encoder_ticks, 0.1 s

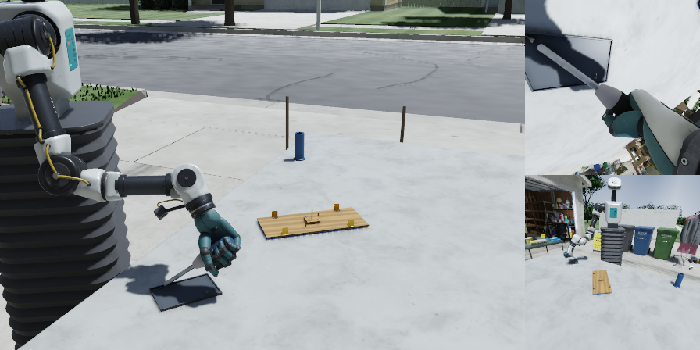R joints 9 19 80 -12 -65 -66, 450 -504 90, 7 -90 -43, 57 40 -72, 0, tips 35 64 102, 20 38 67, 5 35 68, -9 32 63, -23 34 57. Torso joints 430. Base. Camera 464 -1502 692, 8 93 -35, 100 -9 -1
2153,2266,2962,1912,1310,1292,0,35,64,102,20,38,67,5,35,68,-9,32,63,-23,34,57,430,0,0,2048

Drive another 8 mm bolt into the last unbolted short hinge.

2240,2248,2837,1926,1273,1235,0,35,65,102,21,47,58,5,44,61,-9,42,50,-22,43,51,430,0,0,2048
